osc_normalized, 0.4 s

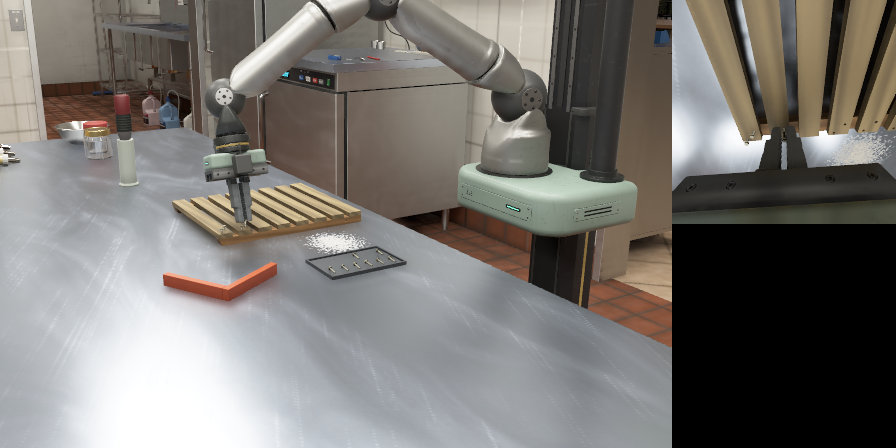R 654 -65 44, 0 30 -96, -100 -2 0, 6. Base. Camera 1164 1214 455, -46 -83 -30, -87 49 0

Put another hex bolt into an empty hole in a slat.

[0.003, -0.027, -0.017, 0.298, 0.013, 0.001, 1.00, 0.000, 0.000, 0.000]
